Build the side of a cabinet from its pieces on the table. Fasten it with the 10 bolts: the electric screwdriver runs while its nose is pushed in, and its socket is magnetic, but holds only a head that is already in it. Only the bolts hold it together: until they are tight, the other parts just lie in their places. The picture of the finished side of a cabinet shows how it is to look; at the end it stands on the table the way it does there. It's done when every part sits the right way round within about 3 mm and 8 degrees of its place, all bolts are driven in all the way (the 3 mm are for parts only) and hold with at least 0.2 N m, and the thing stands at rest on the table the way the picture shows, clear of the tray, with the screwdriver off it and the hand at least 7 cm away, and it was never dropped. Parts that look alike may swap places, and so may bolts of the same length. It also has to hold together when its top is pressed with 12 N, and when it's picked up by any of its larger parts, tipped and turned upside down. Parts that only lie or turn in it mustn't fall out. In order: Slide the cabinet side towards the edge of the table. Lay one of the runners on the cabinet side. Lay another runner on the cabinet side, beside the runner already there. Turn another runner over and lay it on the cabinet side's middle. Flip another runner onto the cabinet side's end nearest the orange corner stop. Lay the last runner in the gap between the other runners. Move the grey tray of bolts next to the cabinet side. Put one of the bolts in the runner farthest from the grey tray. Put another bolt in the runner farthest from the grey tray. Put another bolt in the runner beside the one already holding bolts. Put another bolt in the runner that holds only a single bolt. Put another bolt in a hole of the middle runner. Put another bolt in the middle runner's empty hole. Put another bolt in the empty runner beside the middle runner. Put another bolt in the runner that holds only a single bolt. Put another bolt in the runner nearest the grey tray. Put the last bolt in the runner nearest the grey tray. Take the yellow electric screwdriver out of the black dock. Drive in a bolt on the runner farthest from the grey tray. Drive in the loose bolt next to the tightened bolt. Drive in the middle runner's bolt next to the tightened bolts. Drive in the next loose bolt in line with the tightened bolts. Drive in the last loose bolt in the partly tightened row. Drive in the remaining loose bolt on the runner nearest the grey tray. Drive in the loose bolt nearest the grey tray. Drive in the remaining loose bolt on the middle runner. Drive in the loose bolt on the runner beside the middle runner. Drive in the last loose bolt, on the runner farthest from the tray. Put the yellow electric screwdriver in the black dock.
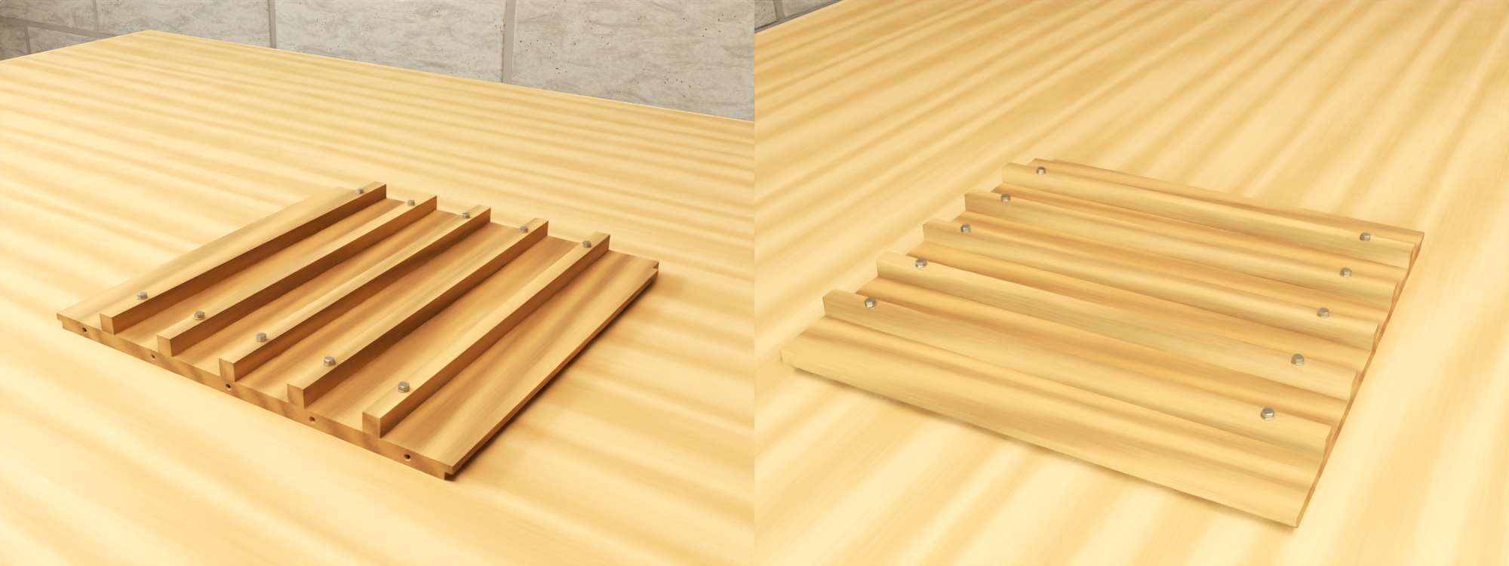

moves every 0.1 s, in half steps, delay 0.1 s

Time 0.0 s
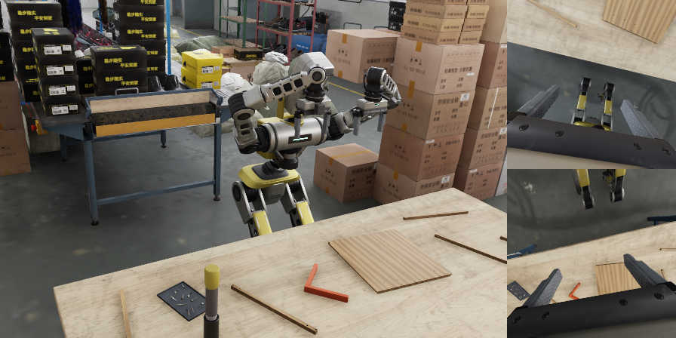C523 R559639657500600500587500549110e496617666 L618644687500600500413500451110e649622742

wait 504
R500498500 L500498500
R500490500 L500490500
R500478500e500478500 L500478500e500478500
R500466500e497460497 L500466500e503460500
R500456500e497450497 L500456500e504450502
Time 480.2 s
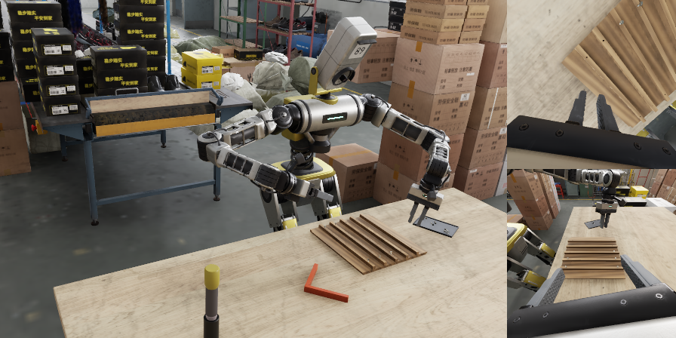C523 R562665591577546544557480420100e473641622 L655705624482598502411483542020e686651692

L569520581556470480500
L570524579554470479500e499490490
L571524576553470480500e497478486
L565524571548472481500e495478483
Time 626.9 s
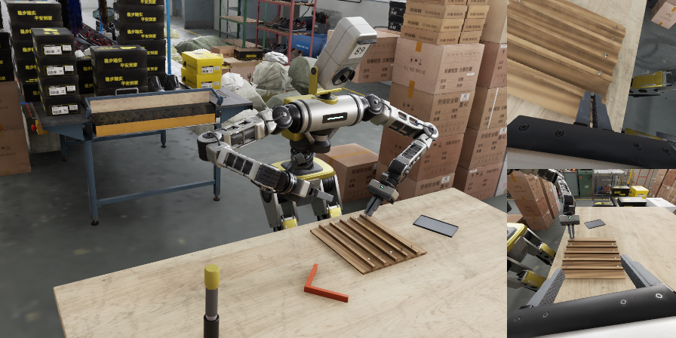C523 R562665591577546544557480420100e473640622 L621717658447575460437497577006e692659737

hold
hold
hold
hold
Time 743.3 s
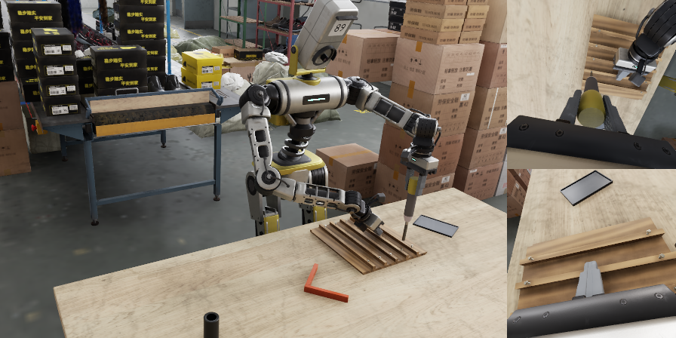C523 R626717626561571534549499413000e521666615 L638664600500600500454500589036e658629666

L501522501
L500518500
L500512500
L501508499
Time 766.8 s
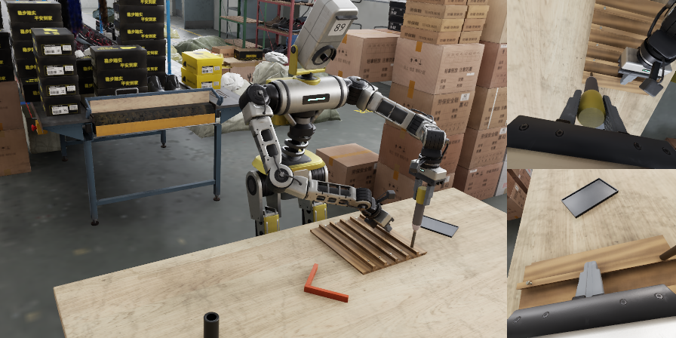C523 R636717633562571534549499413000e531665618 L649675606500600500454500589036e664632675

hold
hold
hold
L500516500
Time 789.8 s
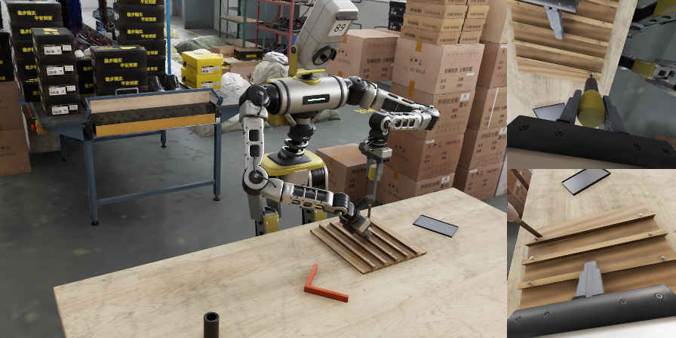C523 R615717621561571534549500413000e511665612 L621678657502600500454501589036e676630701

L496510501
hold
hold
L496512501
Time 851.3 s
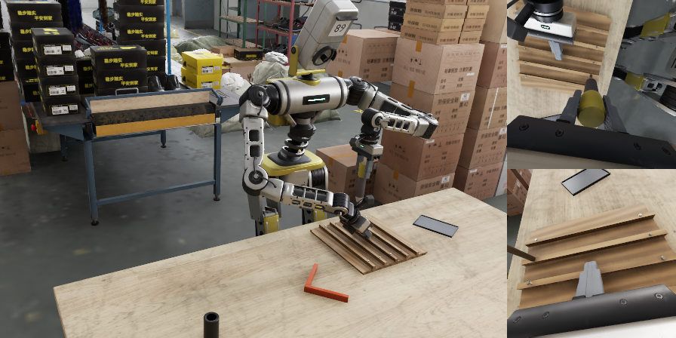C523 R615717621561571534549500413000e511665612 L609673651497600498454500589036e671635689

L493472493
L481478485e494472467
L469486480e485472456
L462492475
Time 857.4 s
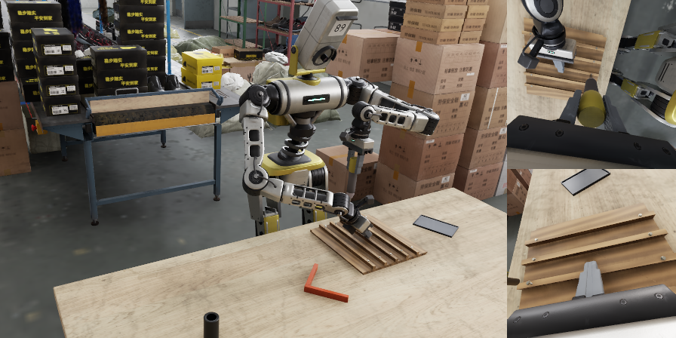C523 R615717621561571534549500413000e511665612 L599666645497600498454500589036e665627674

hold
hold
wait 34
L500502500
L501506501
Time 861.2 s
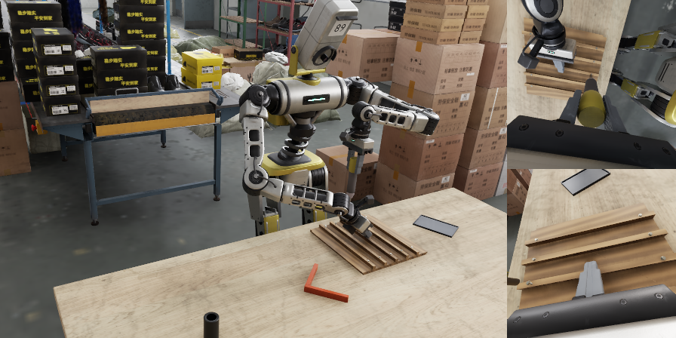C523 R615717621561571534549500413000e511665612 L599666645497600498454500589036e665627674

L500508503
L501506501
L500506500
L500506500
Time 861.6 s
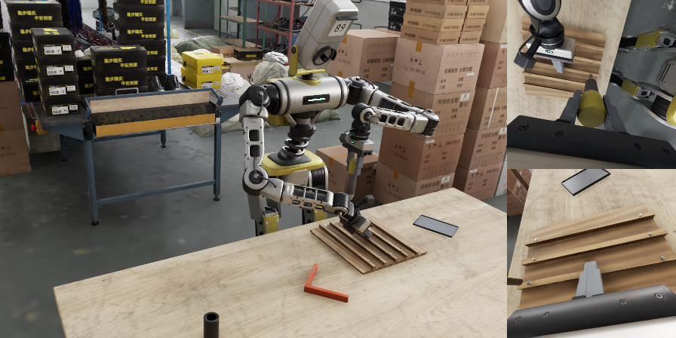C523 R615717621561571534549500413000e511665612 L599668645497600498454500589036e665627674

L500506500
L501506499
L501506499
L501506499
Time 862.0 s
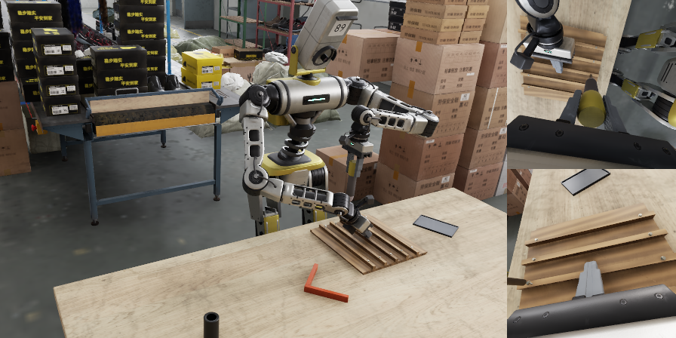C523 R615717621561571534549500413000e511665612 L599670645497600498454500589036e665628675

L500504500
L500504500
L500506500
L500506500
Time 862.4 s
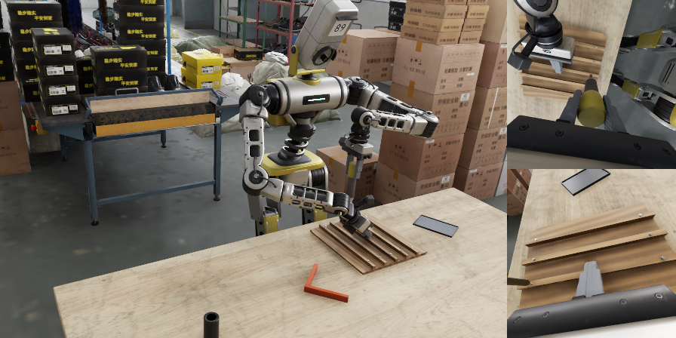C523 R615717621561571534549500413000e511665612 L599671645497600498454500589036e665629675

L500506500
L501508499
L501506499
L501506499
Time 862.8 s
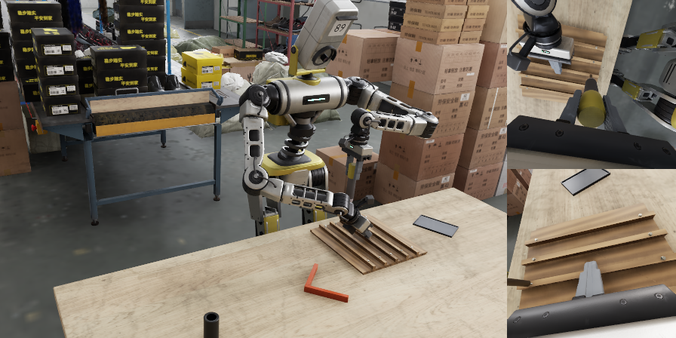C523 R615717621561571534549499413000e511665612 L598672645496600498454500589036e665630675

L501508499
L501508499
L503508500
L503508500
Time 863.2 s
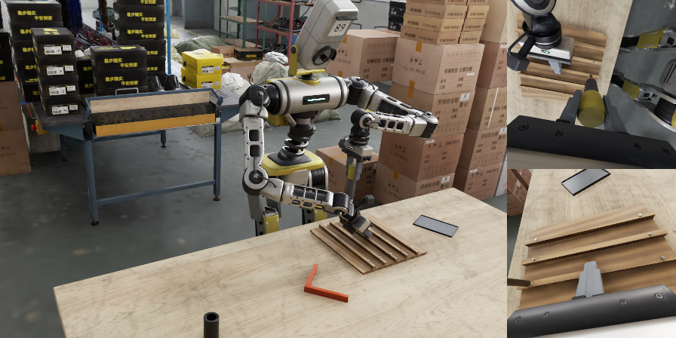C523 R615717621561571534549499413000e511665612 L598673645497600498454500589036e665630675

L501510501
hold
L501508499
L501510499
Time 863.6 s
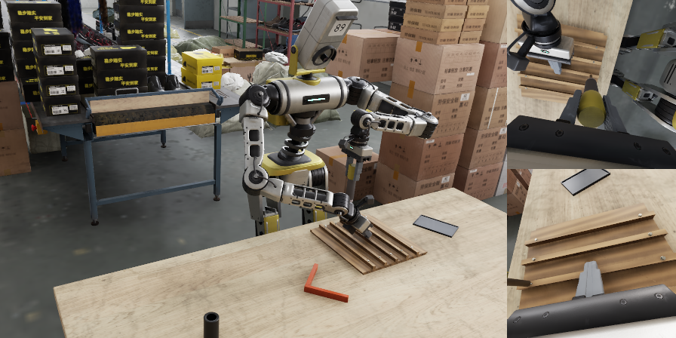C523 R615717621561571534549499413000e511665612 L598673645496600498454500589036e665630676

hold
hold
hold
hold
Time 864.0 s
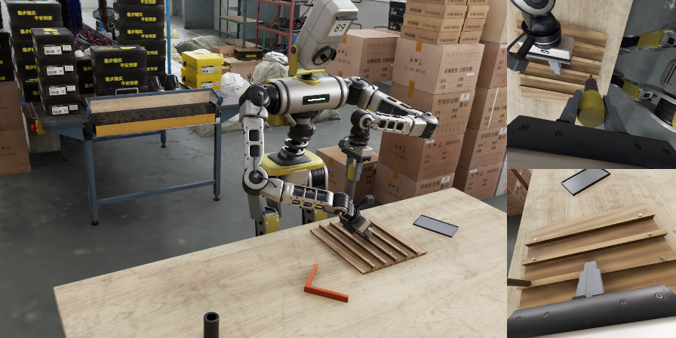C523 R615717621561571534549499413000e511665612 L598674645497600498454500589036e665630676

hold
hold
L503510500
hold
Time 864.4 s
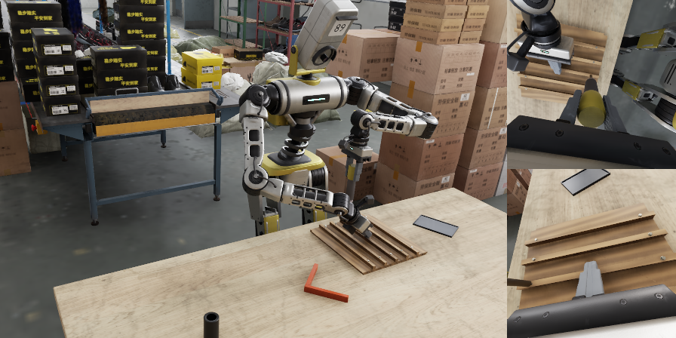C523 R615717621561571534549499413000e511665612 L598674645497600498454500589036e665631676

hold
hold
hold
hold
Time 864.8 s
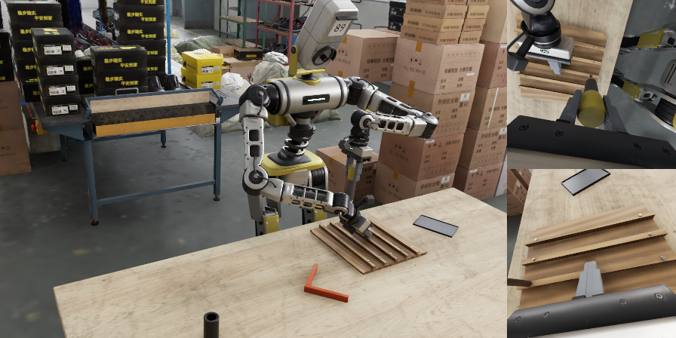C523 R615717621561571534549499413000e511665612 L598674645496600498454500589036e665631676

L501510499
hold
hold
hold
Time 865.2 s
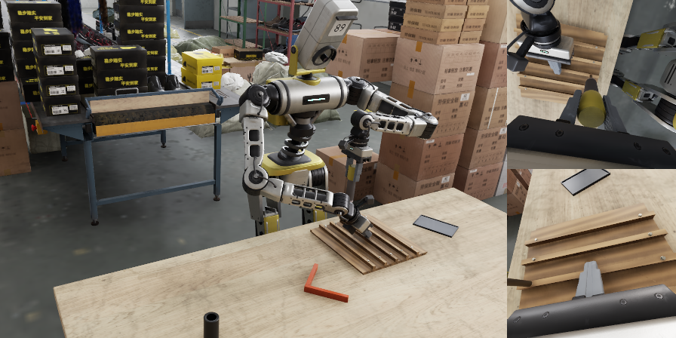C523 R615717621561571534549499413000e511665612 L598674645496600498454500589036e665631676

hold
hold
hold
hold
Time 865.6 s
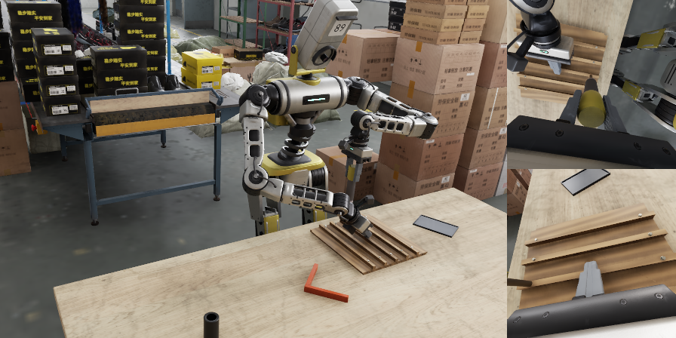C523 R615717621561571534549499413000e511665612 L598674645496600498454500589036e665631676

L503510500
hold
hold
hold
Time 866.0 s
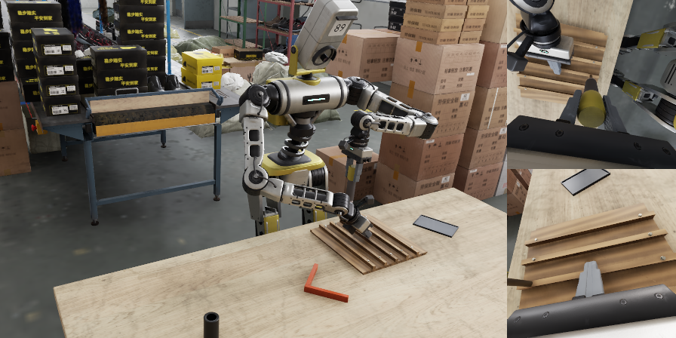C523 R615717621561571534549499413000e511665612 L598674645496600498454500589036e665631676

hold
hold
hold
L501510499
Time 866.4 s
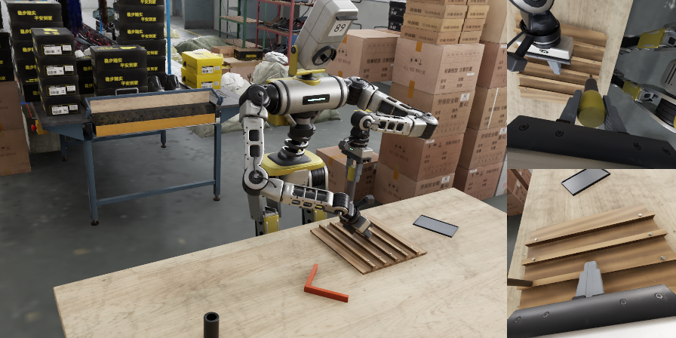C523 R615717621561571534549499413000e511665612 L598675645496600498454500589036e665631676

hold
hold
hold
hold
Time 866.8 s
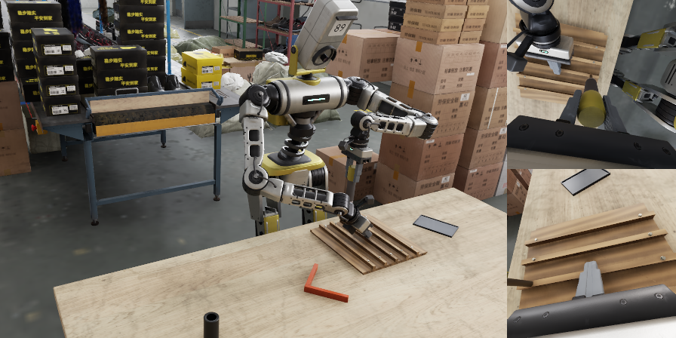C523 R615717621561571534549499413000e511665612 L598675645496600498454500589036e665631676

hold
L501510501
hold
hold
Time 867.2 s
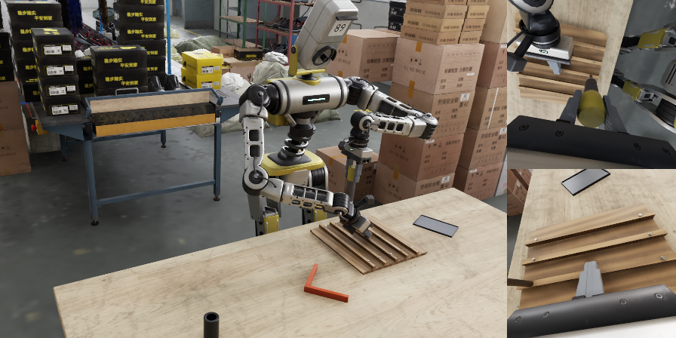C523 R615717621561571534549499413000e511665612 L598675645497600498454500589036e665631676

L501510499
hold
hold
hold
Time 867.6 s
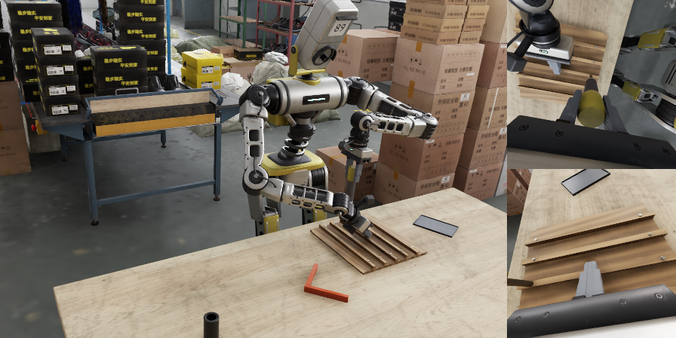C523 R615717621561571534549499413000e511665612 L598675645497600498454500589036e665631676

hold
Le483558511
hold
hold
L503506500
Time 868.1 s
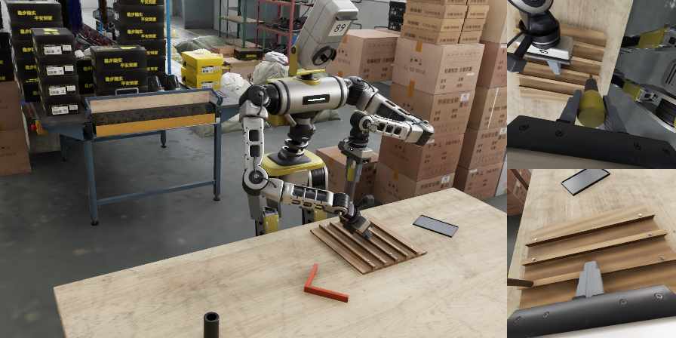C523 R615717621561571534549499413000e511665612 L598675645497600498454500589036e663638677

L503502500e503492500
L503492500e507478496
L503482500e509464492
L500476500e509454489
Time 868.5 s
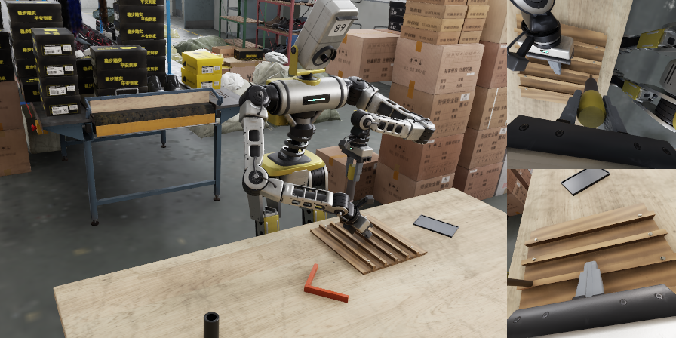C523 R615717621561571534549500413000e511665612 L599673645496600498454500589036e664634676

L500470500e506456486
L493472496
L480478488e485482473
L469484480e478472463
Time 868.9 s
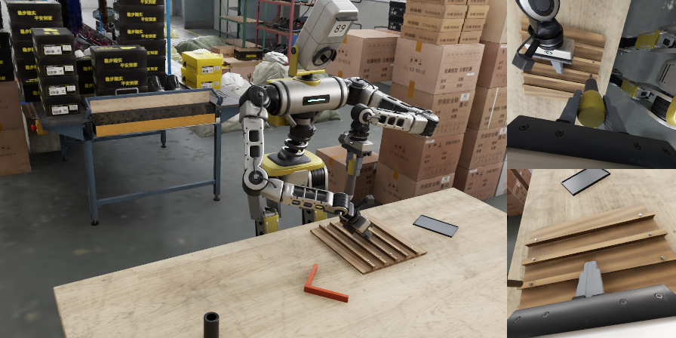C523 R615717621561571534549500413000e511665612 L597667644497600498454500589036e664627672

L460492475e471472456
L461494477
L472494482
L486496488
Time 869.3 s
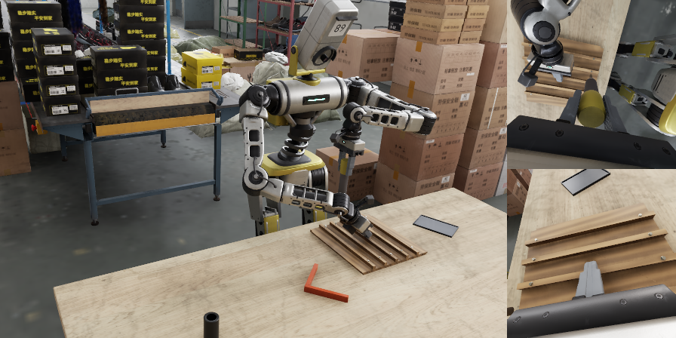C523 R615717621561571534549500413000e511665612 L589666640497600498454500589036e659623665

hold
L499498499
hold
hold
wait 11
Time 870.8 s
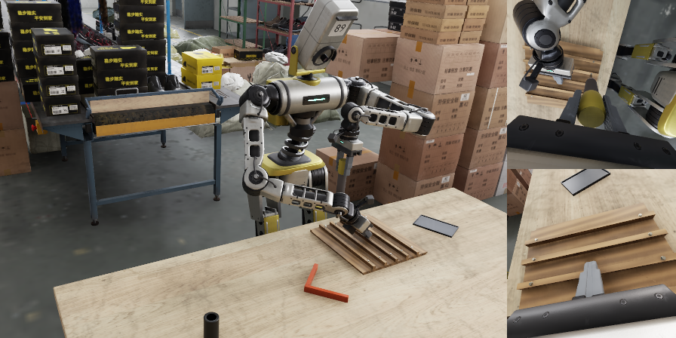C523 R615717621561571534549500413000e511665612 L588666639497600498454500589036e657623663

hold
hold
hold
hold
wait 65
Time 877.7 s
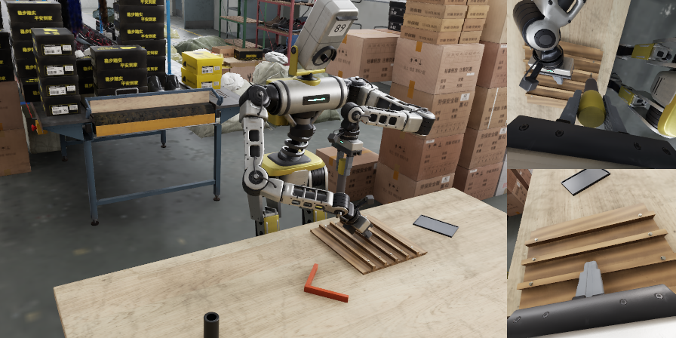C523 R615717621561571534549500413000e511665612 L588666639497600498454500589036e657623663

hold
hold
hold
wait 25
L500502500
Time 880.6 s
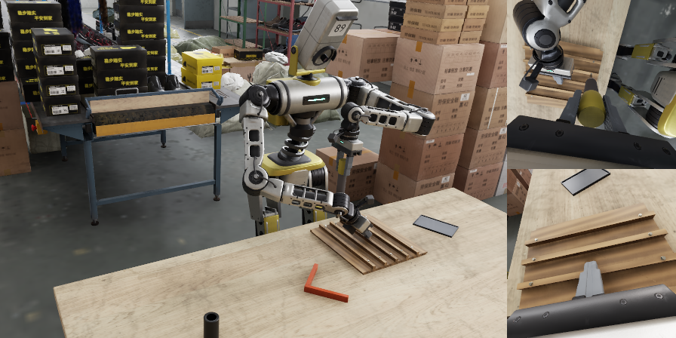C523 R615717621561571534549500413000e511665612 L588666639497600498454500589036e657623663

L499506501
L499508501
L500508500
L500506500
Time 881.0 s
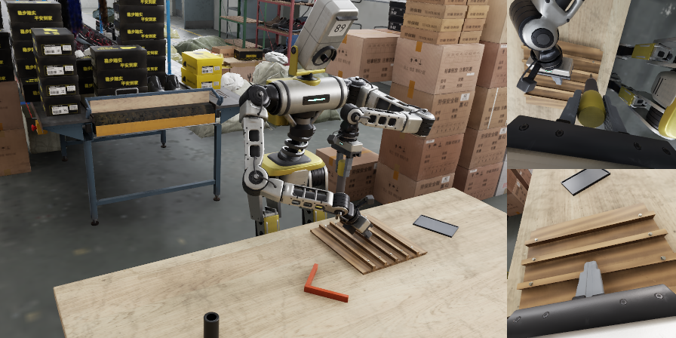C523 R615717621561571534549499413000e511665612 L588668639497600498454500589036e657624663

L500504500
L500504500
L501506499
L501506499
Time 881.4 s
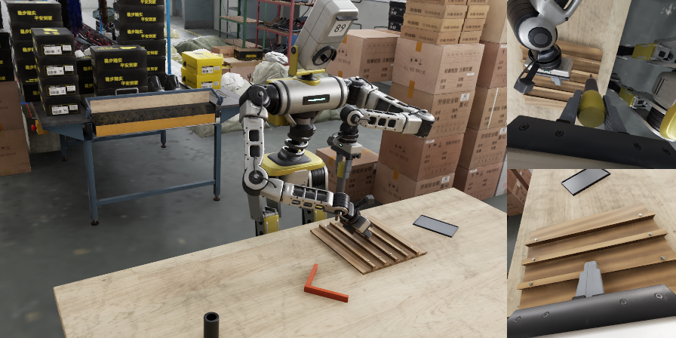C523 R615717621561571534549499413000e511665612 L588669639497600498454500589036e657625663

L500506500
L500506500
L500506500
L501504499
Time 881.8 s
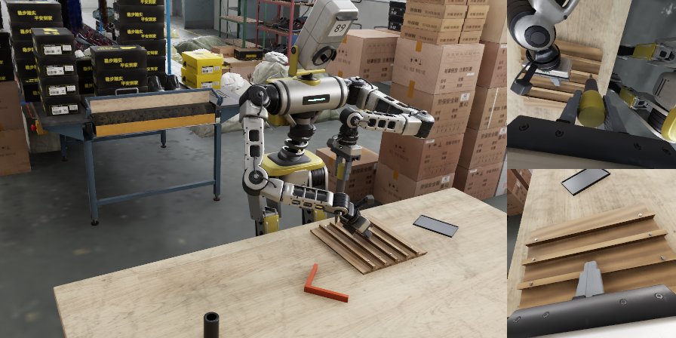C523 R615717621561571534549499413000e511665612 L587671639497600498454500589036e657626664

L501504499
L501506499
L500506500
L500506500
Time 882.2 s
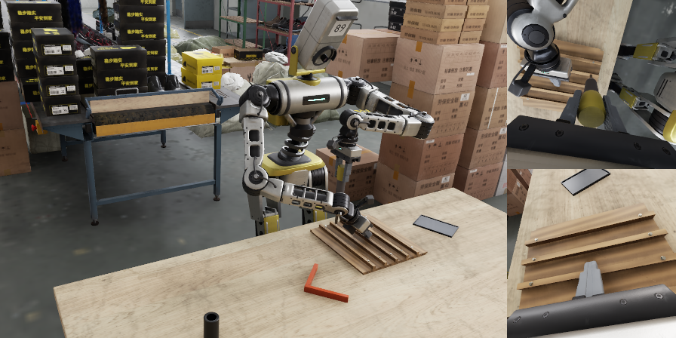C523 R615717621561571534549499413000e511665612 L588672639497600498454500589036e657627664

L500508500
L500508500
L500508500
L500508500
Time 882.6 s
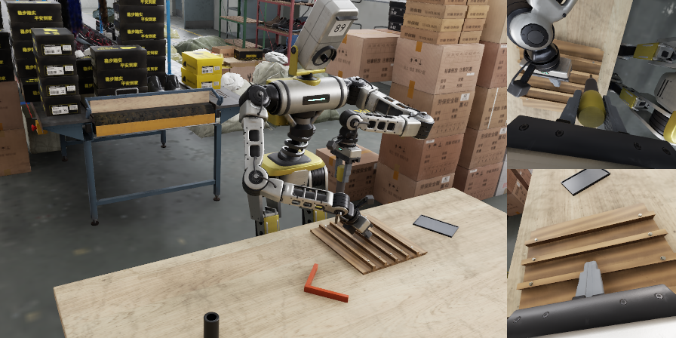C523 R615717621561571534549499413000e511665612 L588673639497600498454500589036e657627664

L501510499
hold
hold
L500508500
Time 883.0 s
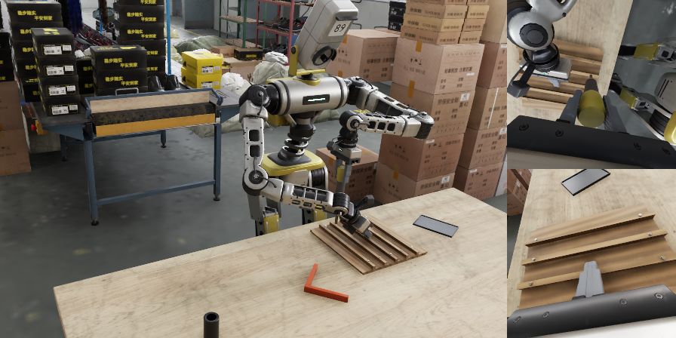C523 R615717621561571534549499413000e511665612 L588673639497600498454500589036e657627664

L500510500
hold
hold
hold
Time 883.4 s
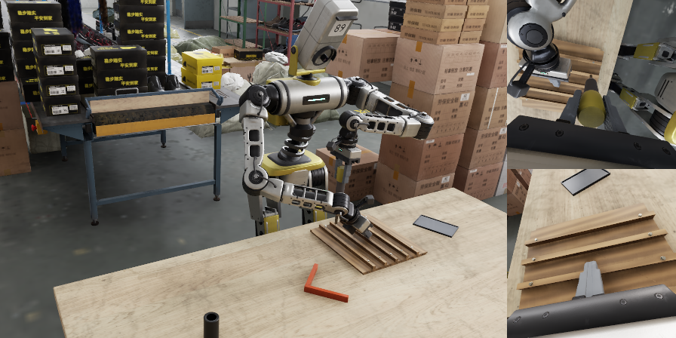C523 R615717621561571534549499413000e511665612 L587673639497600498454500589036e657627664

L500510500
hold
hold
L503512500
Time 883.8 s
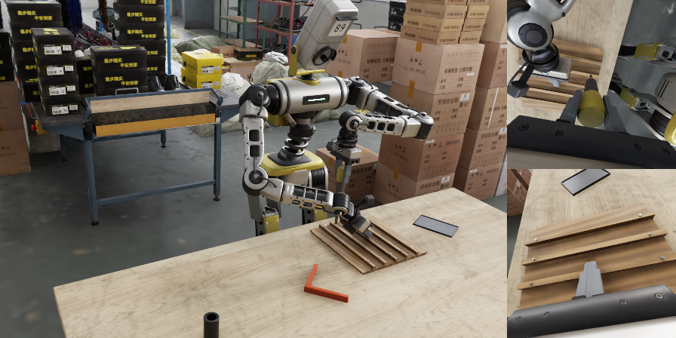C523 R615717621561571534549499413000e511665612 L587674639497600498454500589036e657627664

hold
hold
L500510500
hold
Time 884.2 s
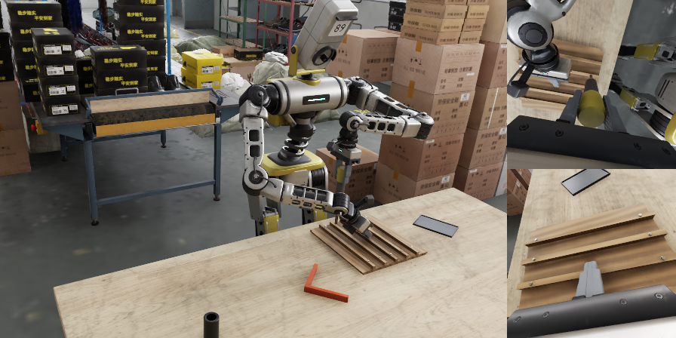C523 R615717621561571534549499413000e511665612 L588674639497600498454500589036e657628664

hold
hold
L501510499
hold
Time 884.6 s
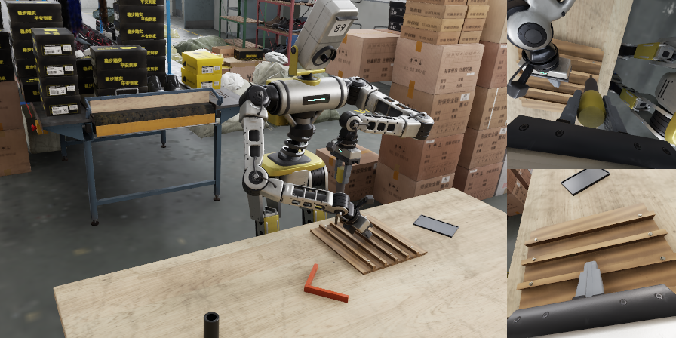C523 R615717621561571534549499413000e511665612 L588674639497600498454500589036e657628664

L500510500
hold
L500512500
hold
